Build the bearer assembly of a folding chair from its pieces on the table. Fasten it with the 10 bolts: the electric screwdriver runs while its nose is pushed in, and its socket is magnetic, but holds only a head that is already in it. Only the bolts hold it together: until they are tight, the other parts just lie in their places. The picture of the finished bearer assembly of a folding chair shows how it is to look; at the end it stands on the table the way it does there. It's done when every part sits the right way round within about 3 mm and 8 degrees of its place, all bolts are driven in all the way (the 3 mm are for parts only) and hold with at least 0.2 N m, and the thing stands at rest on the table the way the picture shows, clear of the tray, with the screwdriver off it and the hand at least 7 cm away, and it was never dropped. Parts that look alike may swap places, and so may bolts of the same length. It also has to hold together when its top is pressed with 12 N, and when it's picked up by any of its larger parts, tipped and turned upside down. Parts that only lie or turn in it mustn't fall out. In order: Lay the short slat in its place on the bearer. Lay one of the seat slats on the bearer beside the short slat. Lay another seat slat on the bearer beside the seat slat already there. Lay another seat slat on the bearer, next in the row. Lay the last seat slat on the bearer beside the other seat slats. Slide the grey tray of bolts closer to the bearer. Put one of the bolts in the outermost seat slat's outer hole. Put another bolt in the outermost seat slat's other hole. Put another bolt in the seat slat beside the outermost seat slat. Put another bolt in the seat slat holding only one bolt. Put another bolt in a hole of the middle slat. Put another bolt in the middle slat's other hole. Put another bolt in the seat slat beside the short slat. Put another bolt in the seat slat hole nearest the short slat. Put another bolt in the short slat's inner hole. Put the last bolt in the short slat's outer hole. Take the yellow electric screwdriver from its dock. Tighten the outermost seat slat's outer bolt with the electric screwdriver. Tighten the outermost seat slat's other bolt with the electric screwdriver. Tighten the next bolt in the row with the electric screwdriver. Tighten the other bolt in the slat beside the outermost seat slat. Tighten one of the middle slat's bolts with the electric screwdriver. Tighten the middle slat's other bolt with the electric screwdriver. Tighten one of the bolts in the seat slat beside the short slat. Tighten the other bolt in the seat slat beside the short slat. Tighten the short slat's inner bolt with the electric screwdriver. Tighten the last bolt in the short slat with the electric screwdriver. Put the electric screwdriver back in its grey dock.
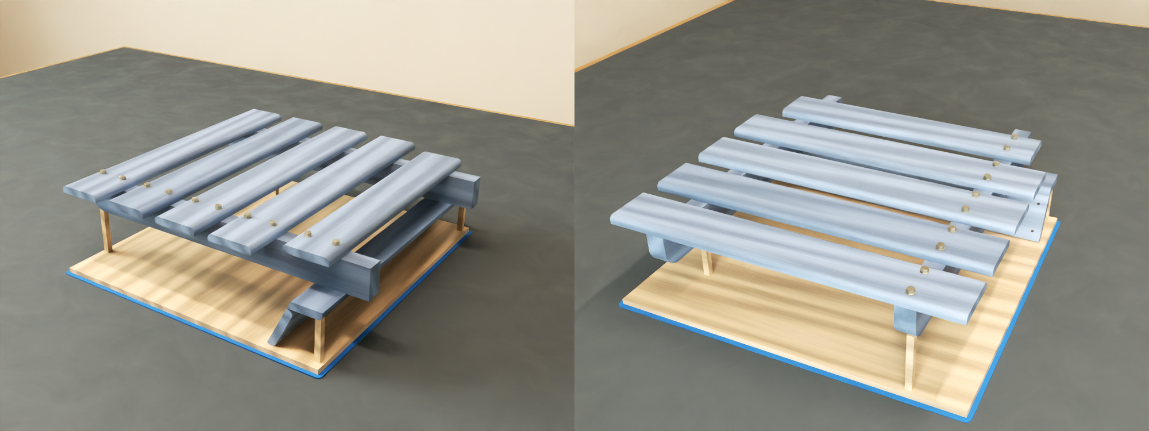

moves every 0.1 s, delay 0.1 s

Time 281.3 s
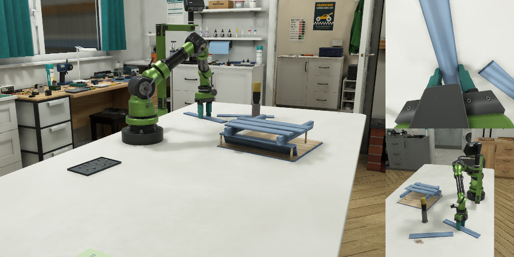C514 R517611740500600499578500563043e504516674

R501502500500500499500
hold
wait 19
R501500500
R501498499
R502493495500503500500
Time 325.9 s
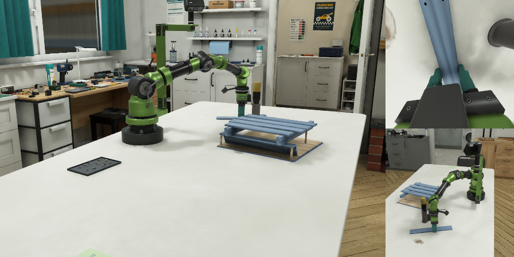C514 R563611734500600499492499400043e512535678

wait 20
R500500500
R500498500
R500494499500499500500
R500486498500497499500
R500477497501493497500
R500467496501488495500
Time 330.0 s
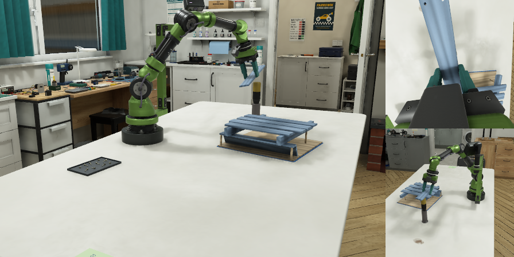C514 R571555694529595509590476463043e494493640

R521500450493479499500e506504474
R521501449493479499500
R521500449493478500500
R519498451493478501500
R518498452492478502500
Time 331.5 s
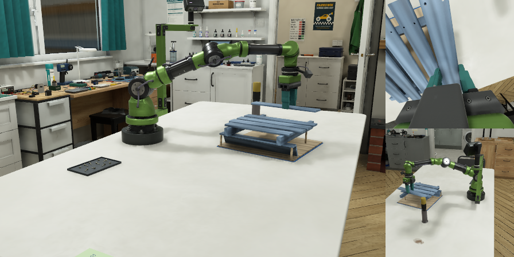C514 R599582638501600500566499575043e521528629

R504517498499494501500
R502509499
hold
R500501500
hold
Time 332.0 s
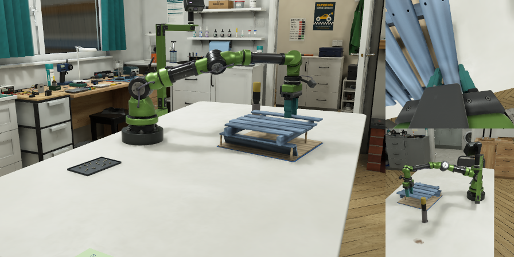C514 R600588638500600499562501578043e523532630

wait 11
R500501500
R500502500501499500500
R500504501
R499504501
R499504500
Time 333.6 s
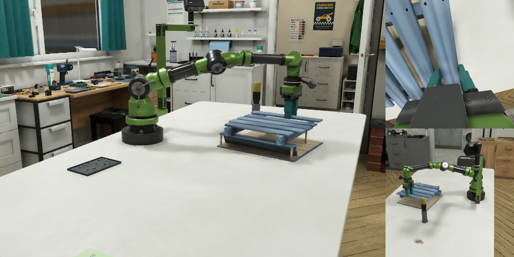C514 R600589638500600500561500579043e522532629

R500502499
R500502500
R500502500
hold
R501502501
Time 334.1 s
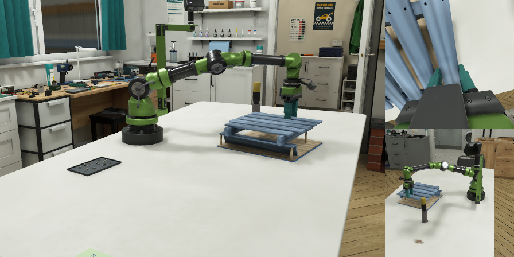C514 R600590638500600500561500579043e522532629

hold
R500502502
R499502502
R499502501
hold
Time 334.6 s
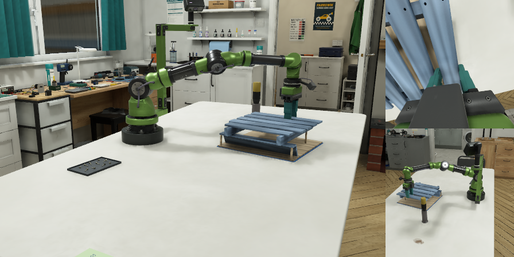C514 R600590638501600500562500579043e522532629

hold
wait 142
R499503501500500500514
R499503501500500500506
hold
hold
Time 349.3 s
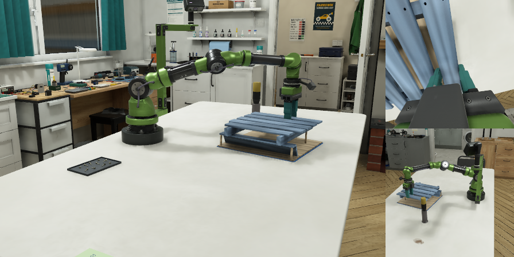C514 R600590638501600500561499579043e522531628

hold
hold
R501498499
R501497499
R500495499
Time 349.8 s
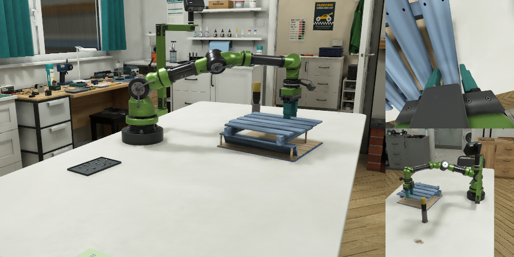C514 R600590638501600500561500579049e522531628

R499491498500501500500
R496488496500503500511
R490488491500509500500
R482489484500515500500
R473490477500521501500e477468468
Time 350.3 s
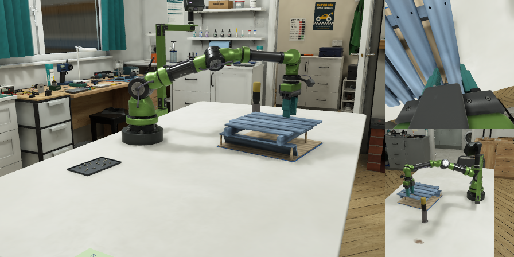C514 R597585635501600500568500573050e518523623

R467492472500527501500
R464493468500530500500
R463493467501531500500
R462493466501531501500
R462493465500531502500
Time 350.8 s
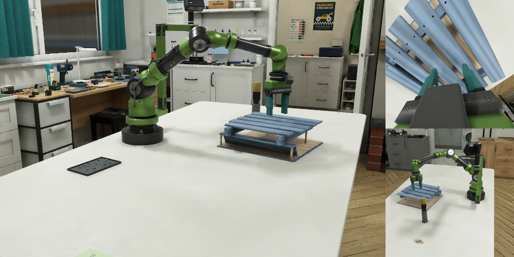C514 R578581619501600500595499530060e500506609

R462494464500532501500
R462494464500532501500
R463494465500531501500
R464495467500531501500
R461497469500531501500
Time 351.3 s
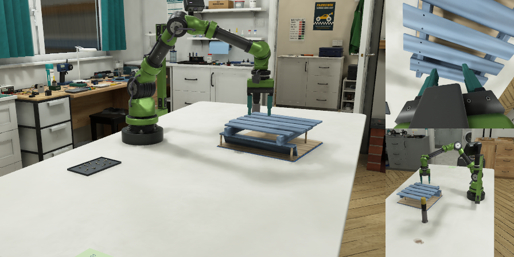C514 R558578601500600499596500472060e483494606

R457498472500531501500
R455500475500531501500
R455502476500531501500
R455503476500531501500
R455504477500531500500
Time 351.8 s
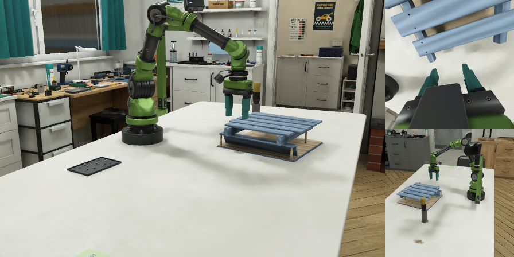C514 R534578587499600500564500423060e468486612

R456505478500531500500
R457505479500531501500
R456505477500531501500
R454505476500531501500
R454506476500531500500
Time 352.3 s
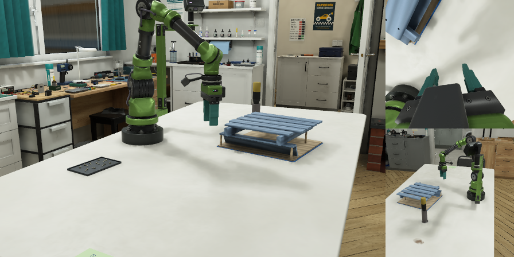C514 R510580575499600500511500401060e459482618

R454506476500531500500
R455505476500531501500
R455505476500531501500
R455507477500531501500
R454510480500531501500
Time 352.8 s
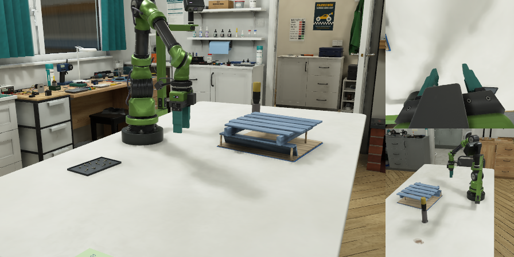C514 R485583563499600501454500411060e455482618

R453511483500531500500e498502493
R453511485500531500500
R453512487500531501500
R453513489500531501500e500503489
R454513490499531500500
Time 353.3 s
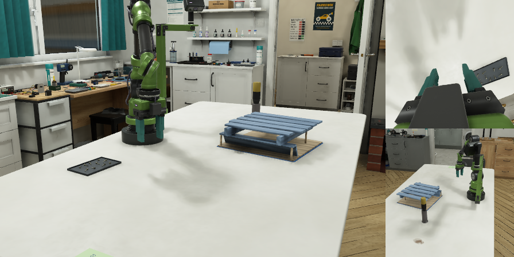C514 R460590555499600502412500452060e453483613

R454513491499531500500e500506484
R452514490500531501500
R453514489500531501500e502510476
R453513488500531500500
R454514488500530500500e501515472
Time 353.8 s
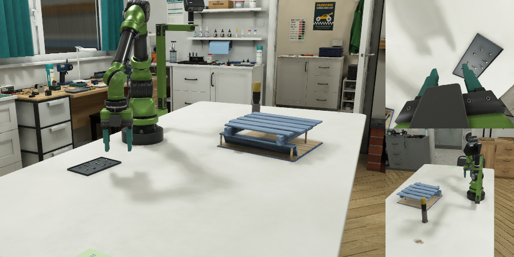C514 R435597550500600502400500508060e453488602

R455517489500529501500e503519468
R460518489500526501500e506522467
R469515491499521500500
R479510494499515500500e500514483
R488506497499508501500
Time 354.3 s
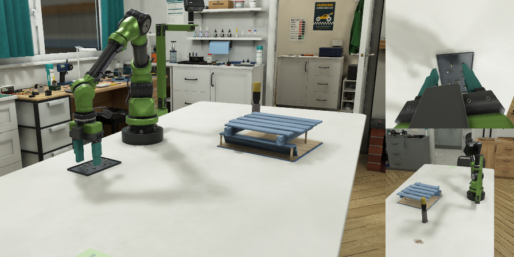C514 R415605545501600502415500553060e453498587

R495504499500503501500
R498502500e502503497
hold
hold
hold
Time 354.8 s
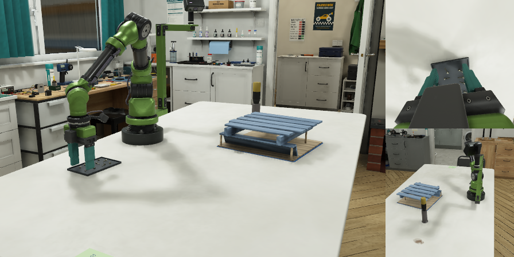C514 R413607544500600502418499557060e454499586

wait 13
R499502500
R499504501
R499505501
R499506501e502504496
R499505500
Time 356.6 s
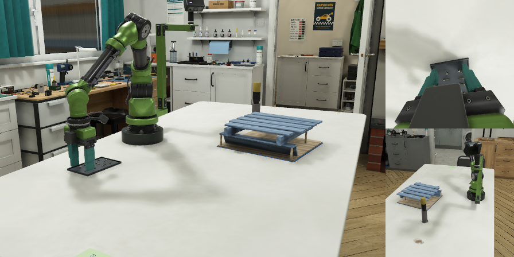C514 R412608545500600502418499557060e454500585

R500504500e505505495
R500503500
R500503500
R499502500
hold
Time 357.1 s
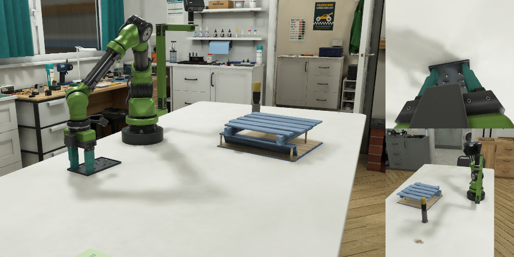C514 R412610545500600502418499557060e455502583

hold
hold
hold
R500501500
R500501500500500500522
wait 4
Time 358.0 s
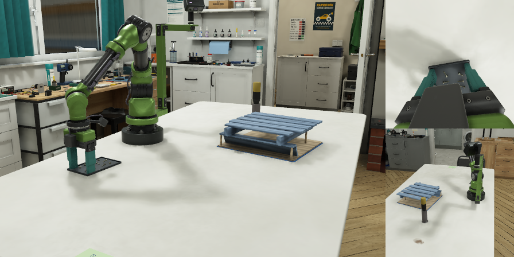C514 R412610545501600501418500557072e455501583

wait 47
R500499500
R501498500500501500500
R503496500500502500500
R507495501500504500500
R511494502500507500500
R518494503501511500500
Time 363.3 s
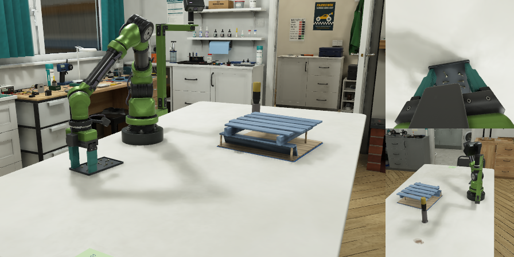C514 R415609545500600500421500562072e457500585

R524494502501514499500
R529495502501516499500
R532497503501517499500
R534498505502518499500
R534498507502518499500
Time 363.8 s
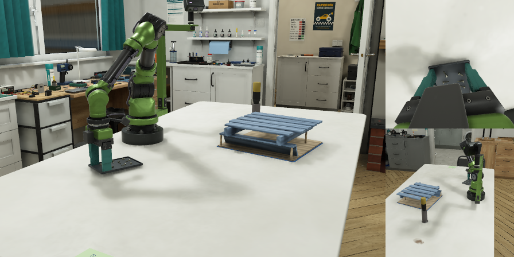C514 R430608546500600500443499582072e469499589

R536498508501518499500
R537498508501518499500e526500515
R537496506501518498500
R536495506501518498500
R537496506501518498500
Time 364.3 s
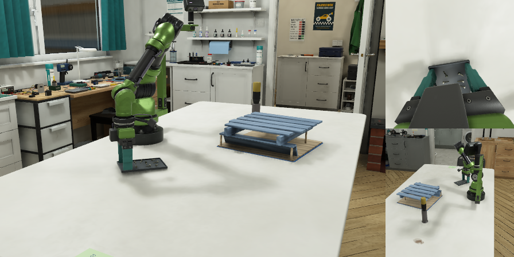C514 R450608549499600500475499597072e483499597

R538498507501518498500
R539499506500518498500
R539499507500518499500
R539498507501518498500e524508521
R539497507501518498500
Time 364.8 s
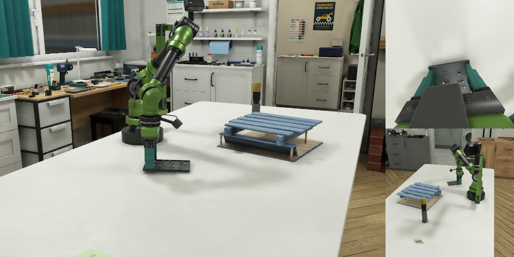C514 R470608553499600501509499600072e497503608

R540497505500518498500
R538498505500516498500
R534499504500514498500
R528499504500512498500
R519500503500509499500
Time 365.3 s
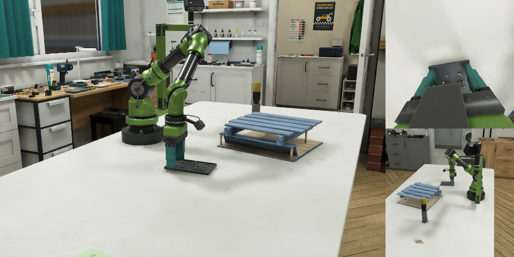C514 R488609555499600501538499593072e507509617

R512501502500505499500
R507503501
R504504501
R501504501
R501503501501499500500
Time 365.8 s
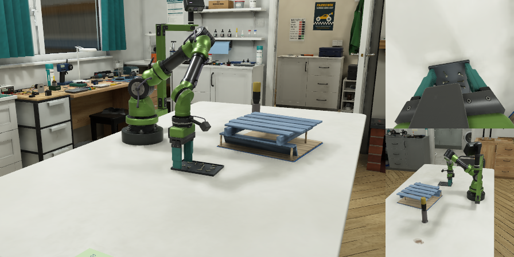C514 R492610555501600500543500590072e509510619

hold
R500503501
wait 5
Re493493495
Re482483489
Re475478486
Re473480485
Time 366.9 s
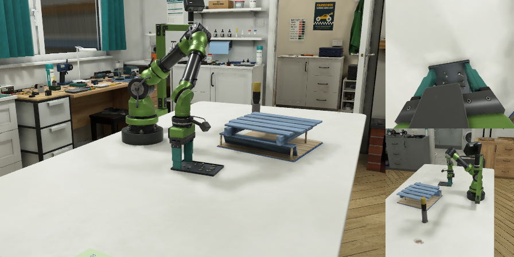C514 R492610555500600500543500590072e502504616

Re473482485
Re474485485
Re474487485
Re475489485
Re476491486
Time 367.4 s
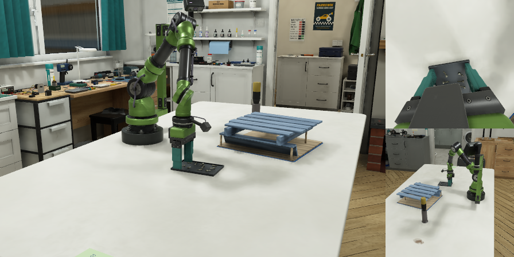C514 R492610555499600500543500590072e489496609

Re477493487
hold
hold
hold
hold
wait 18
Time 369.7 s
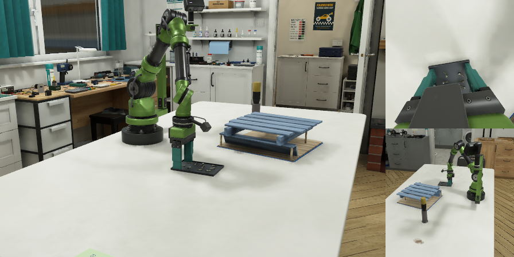C514 R492610555500600500543500591072e484495606

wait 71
R500503501500499500490
R500503501500499500490
R500503501500499500490
hold
R499502501500499500494
hold
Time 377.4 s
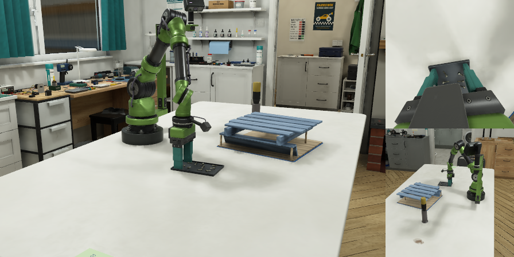C514 R492610555500600500542500591062e483494606

hold
R499501501
R500499501501500500500
R502495501501498498500
R504489500501496496500
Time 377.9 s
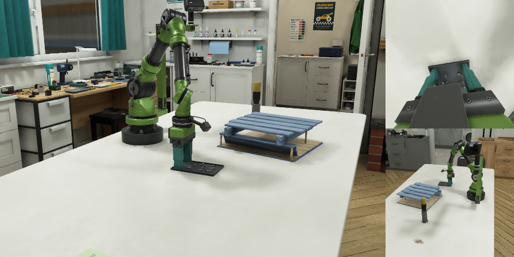C514 R492610556501600501542499591060e482494606

R509486499502493491500
R514485498502490486460
R519485498502486481500
R523486497501484478500
R525490496500484476500
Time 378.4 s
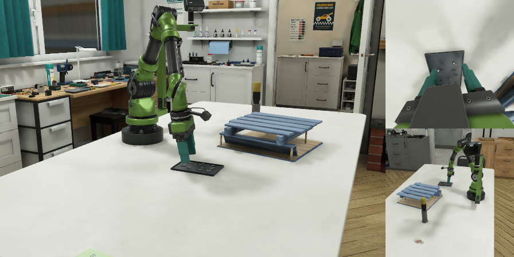C514 R499602555524597506523488597054e471491603

R526493496499484476500
R527498496498485476500
R527501498497485475500
R524505498495487477500e482517470
R521507498495490479500
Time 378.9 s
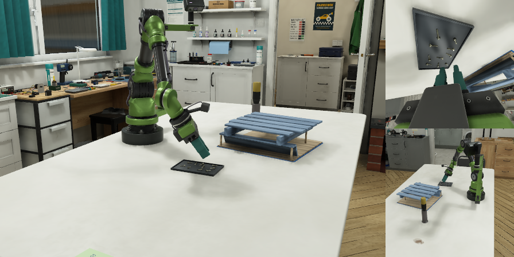C514 R513600553561578515489490599020e462497590

R515508498496493484500
R509508499497495489500e498514484
R504506499
R501504500499499498500e505504497
hold
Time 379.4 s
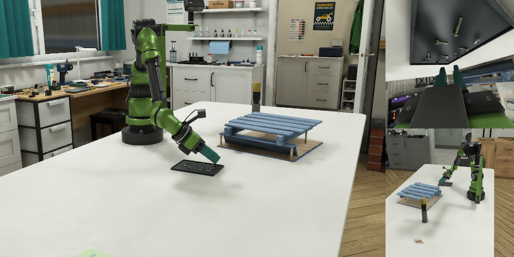C514 R519604552575564518478499598020e461503583

hold
R500501500
hold
hold
hold
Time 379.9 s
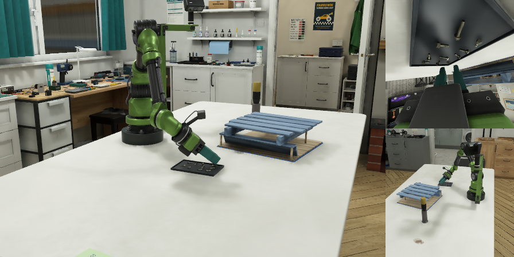C514 R519604552575564518478499598020e461503583

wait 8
R499500500500500500492
R499502500
R499504499500501500500
R499506499
R499505500
R499504500
R500503500
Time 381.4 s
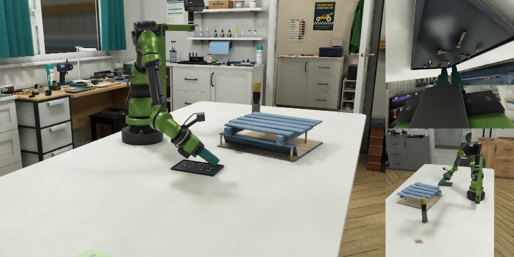C514 R519606552575563517479499598012e461504581

R500503499
hold
R500502500
hold
hold
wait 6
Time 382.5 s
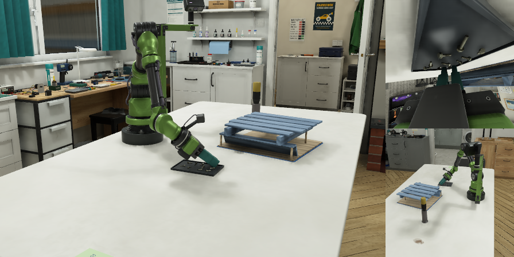C514 R519607552576563517479499598012e461505581

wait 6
R500502500500500501488
hold
hold
hold
hold
hold
R500501501
R500499502
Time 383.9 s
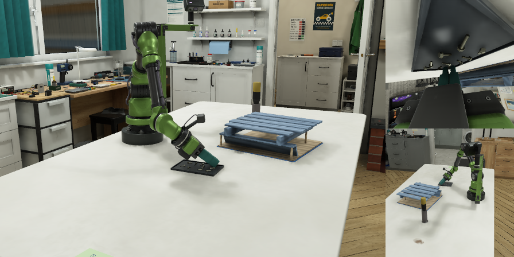C514 R519607552575564517479499598006e461505581

R501496504
R504490506500500502500
R508484511499500505500
R513477520498500508500
R517472527498500510500
